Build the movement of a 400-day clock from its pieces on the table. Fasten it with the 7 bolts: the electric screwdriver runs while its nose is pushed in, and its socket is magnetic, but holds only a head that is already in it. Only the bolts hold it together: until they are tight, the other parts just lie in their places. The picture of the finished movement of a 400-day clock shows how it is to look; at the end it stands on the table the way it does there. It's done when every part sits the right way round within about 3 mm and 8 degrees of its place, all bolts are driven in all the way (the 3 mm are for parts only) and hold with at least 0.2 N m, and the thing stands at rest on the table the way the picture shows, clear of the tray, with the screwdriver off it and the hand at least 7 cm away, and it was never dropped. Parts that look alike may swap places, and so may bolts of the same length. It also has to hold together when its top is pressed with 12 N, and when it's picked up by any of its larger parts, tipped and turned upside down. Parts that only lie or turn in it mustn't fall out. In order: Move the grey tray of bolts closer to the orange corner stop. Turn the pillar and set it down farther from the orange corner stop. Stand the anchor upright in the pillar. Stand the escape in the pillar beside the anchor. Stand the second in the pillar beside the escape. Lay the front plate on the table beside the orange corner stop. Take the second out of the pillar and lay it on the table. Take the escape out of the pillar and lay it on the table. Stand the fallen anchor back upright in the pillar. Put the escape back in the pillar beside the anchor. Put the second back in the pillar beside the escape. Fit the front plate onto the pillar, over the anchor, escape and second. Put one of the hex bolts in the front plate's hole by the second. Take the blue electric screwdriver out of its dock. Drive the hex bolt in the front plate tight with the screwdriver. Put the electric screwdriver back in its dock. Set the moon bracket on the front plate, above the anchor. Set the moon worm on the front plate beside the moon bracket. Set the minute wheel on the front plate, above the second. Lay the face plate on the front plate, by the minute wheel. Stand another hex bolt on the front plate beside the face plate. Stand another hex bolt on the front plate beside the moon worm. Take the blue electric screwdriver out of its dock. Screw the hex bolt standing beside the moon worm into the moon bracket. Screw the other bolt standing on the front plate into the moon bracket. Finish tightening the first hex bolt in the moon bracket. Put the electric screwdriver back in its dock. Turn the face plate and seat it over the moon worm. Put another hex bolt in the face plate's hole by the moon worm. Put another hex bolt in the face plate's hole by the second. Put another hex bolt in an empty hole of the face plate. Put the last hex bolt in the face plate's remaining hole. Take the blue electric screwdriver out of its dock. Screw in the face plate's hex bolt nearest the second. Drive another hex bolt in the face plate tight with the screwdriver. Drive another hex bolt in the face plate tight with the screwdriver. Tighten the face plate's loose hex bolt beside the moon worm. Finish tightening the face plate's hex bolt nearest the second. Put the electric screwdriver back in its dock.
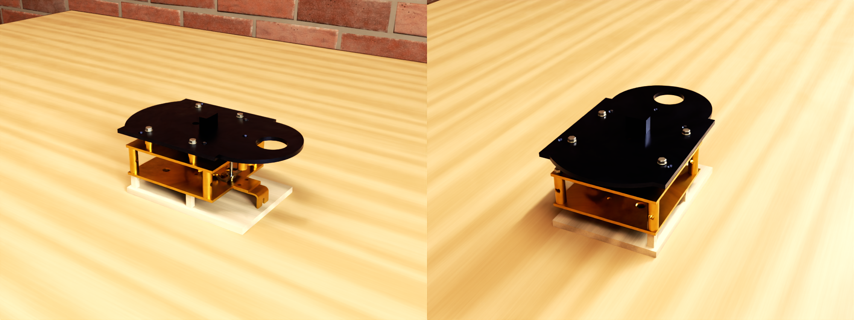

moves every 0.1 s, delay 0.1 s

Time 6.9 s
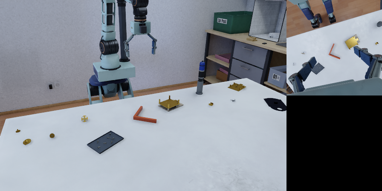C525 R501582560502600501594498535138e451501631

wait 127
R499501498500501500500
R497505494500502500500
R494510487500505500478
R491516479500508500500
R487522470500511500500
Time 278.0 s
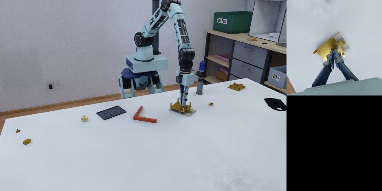C525 R561648544500600498548498412003e544522609

hold
hold
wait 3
R500501500
R500503500
R500504500
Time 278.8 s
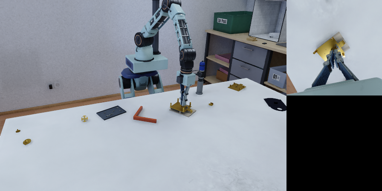C525 R562648544499600499548499412003e545523609

hold
hold
hold
hold
hold
hold
hold
R500501500
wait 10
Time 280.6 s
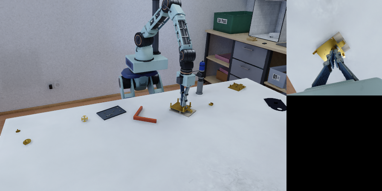C525 R562649544499600499548499412003e545523609

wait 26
R501501501498500502500
R501501502495500504500
R502501502493500505500
R502502502493500504500
R502501502494500504500
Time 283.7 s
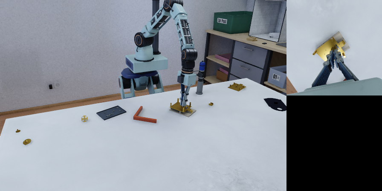C525 R562649544494600492548496413003e548522613

R501501501495499503500
R501501501498500502500
hold
R500501500500500500500
hold
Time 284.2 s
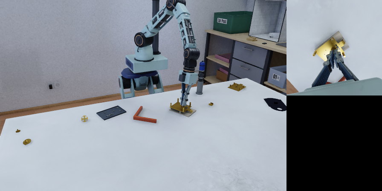C525 R563649545490598485548492413003e552522617

hold
hold
R500501500500500500514
R500501500500500500503
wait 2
R500501500500500501504
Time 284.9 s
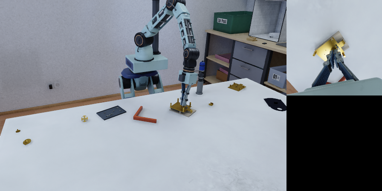C525 R563649545490598485549491413006e552521617

hold
R501499500500500500500
R500498500
R500495500
R500490500
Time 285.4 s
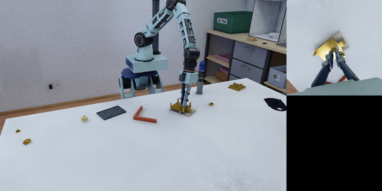C525 R563649545490598485549491413010e552521618

R500485500
R500483500
R500484500
R500488500
R500492500
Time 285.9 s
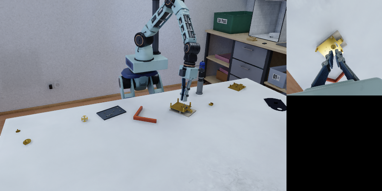C525 R563641545490598484549491413010e550518621

hold
R500499500
hold
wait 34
R497499499501502499500
R491498498502504497538
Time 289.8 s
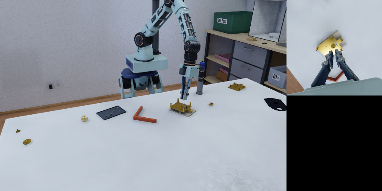C525 R563639545490598485549491413010e550517621

R482497495503509494500
R473496493504514491500
R464496490505519489500
R457496487506523486500
R455497485505524485500
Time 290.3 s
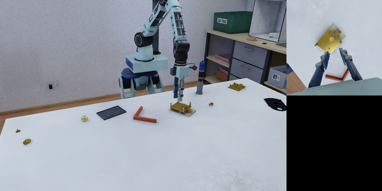C525 R551637542500600492528492404049e540515615

R453497484503524486500
R453498484502523486500
R454498483500523487500
R454499483498522488500
R453499484497522489500
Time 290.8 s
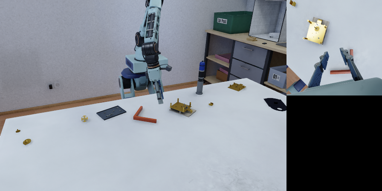C525 R527636533522597493487496401048e519515606

R452499484497521490500
R453499485497520491500
R452500487496519492500
R452501489495518494500
R452502491495518495500
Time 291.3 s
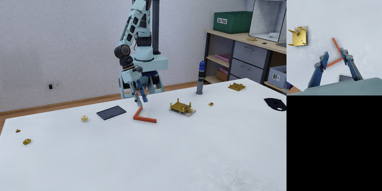C525 R498635524535590475445498416048e501516602

R452502493495517495500
R450503495495517495500
R450504497495516496500
R450504499495516497500
R452503501496516497500e481506501
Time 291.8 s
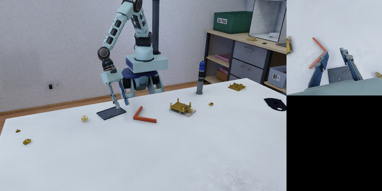C525 R470637521532584456421498439048e487519601

R452504504496516497500
R452505506495516498500
R452505508495515498500
R453506509496514499500
R454508510497514499500
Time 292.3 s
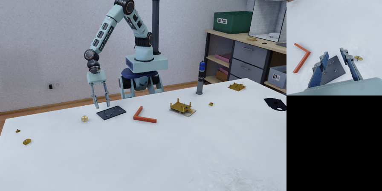C525 R446639523523578442408499462048e475522603

R455510511497514499500
R461513509497512499500
R470515505497510500500
R481516500498507500500
R490515496
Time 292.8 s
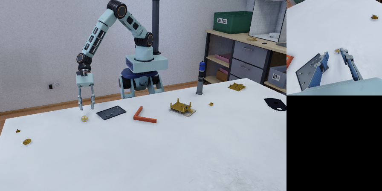C525 R422645528509574433401500486048e464528603

R497512494
R500508495
R501504497
hold
R500500500
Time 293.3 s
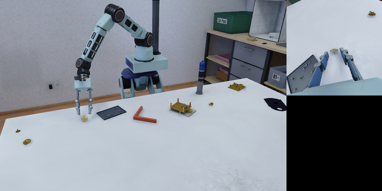C525 R419651527507573433401500489048e462532601

hold
hold
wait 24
R501501499500503500500
R502502498500506500500
R503505495501509500500
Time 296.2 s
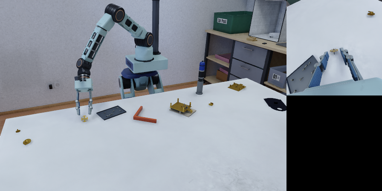C525 R420651526505574432400500492048e462532601

R503507493501513500500
R503508493501512500500
R502508494501507501500
R500507495501504501500
R500504496
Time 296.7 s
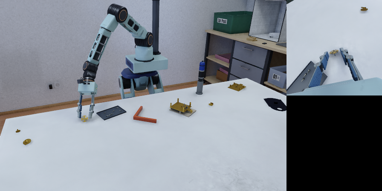C525 R421655523493575434400499509048e466532599

R500501498
hold
hold
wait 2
R500500500499500500474
hold
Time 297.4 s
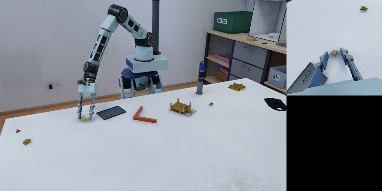C525 R421656522492575434401499510048e467533598

hold
hold
hold
hold
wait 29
R500498500
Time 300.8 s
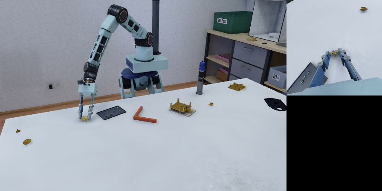C525 R421656522492574433401499510036e467533598

R501494499
R504487497500498500500
R508480494500495499500
R514473489500492499500
R520470485500489499500
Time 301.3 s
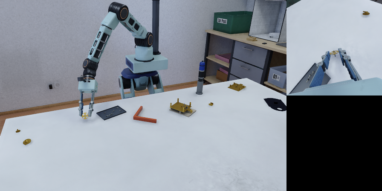C525 R423649520496574433400500506036e468530600

R528469482500485499500e514489503
R533471483501483498500
R538475485503480498500
R541480489505478499500
R541487497508476499500
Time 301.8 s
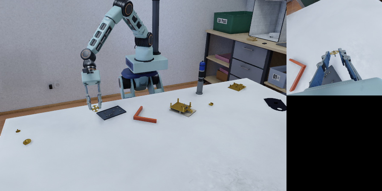C525 R438635512516575436402502478036e474524601

R540493504510475500500
R533501512514475502500
R526508518517476504500
R514514524520477508500
R503519528521479511500
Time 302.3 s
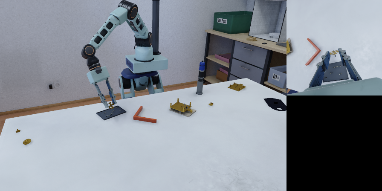C525 R459633516536589472424510436036e481528595

R490521528522482515500
R479522525522485518500
R470521521520487521500
R463520517518489523500
R459517511516492526500
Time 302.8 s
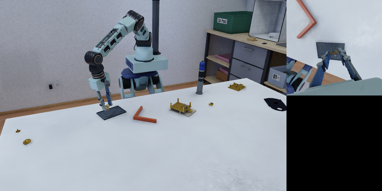C525 R450644529507598517441518421036e490541584

R457515505513494528500
R457513498510495528500
R458513493508495528500
R465514492505496525500
R474513493503497520500
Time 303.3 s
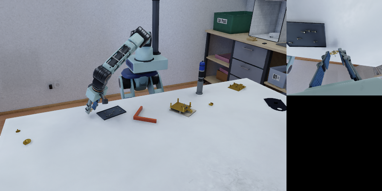C525 R430651530463586535442508419036e499562575

R483510495501498513500
R492508497500499506500
R497504499
hold
R500501500500500500500
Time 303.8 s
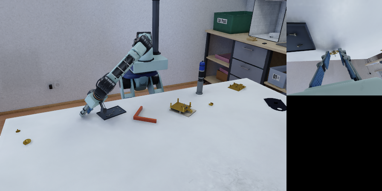C525 R422656527445575536444498417036e502573573

hold
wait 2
R500501501
R500503501
R500503500
R500503500
